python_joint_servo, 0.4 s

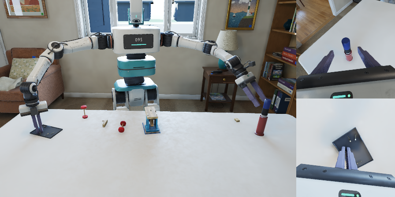R joints 84 66 -123 50 -64 60 143, 426 -635 15, -1 0 -100, -25 97 0, 6. L joints 76 54 -80 62 -129 51 -131, 700 552 187, 62 35 -71, 48 -88 -1, 89. Torso joints 378. Base. Camera 1511 -280 642, -89 22 -40, 24 97 0
right.servo_j([1.472, 1.149, -2.154, 0.865, -1.124, 1.050, 2.493])
right.gripper.move(0.006)
left.servo_j([1.330, 0.944, -1.397, 1.079, -2.257, 0.893, -2.290])
left.gripper.move(0.089)
torso.move(0.378)
base.move(0.000, 0.000, 0.000)

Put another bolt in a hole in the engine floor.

right.servo_j([1.597, 1.232, -2.150, 1.006, -1.214, 1.107, 2.484])
right.gripper.move(0.000)
left.servo_j([1.329, 0.944, -1.397, 1.078, -2.257, 0.892, -2.290])
